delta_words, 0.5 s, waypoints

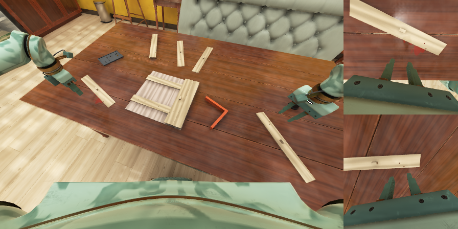R 489 422 241, 0 100 -1, -42 1 91, 34. L -459 422 377, 0 100 0, 84 0 -54, 34. Base. Head 0 60. Camera 499, 0 87 50, 100 0 0

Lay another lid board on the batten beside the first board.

R right 0 L right 0 B508571397
